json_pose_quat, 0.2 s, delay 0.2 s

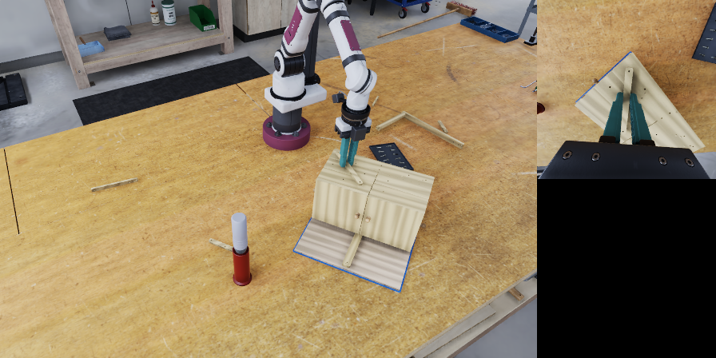R 376 -51 174, -1 0 -100, 21 98 0, 12. Camera 1007 -669 880, -64 38 -67, 50 86 1
{"arm": {"position": [0.376, -0.051, 0.174], "rotation": [0.004, -0.106, -0.994, -0.002], "gripper": 0.012}}

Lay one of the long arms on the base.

{"arm": {"position": [0.376, -0.051, 0.172], "gripper": 0.000}}
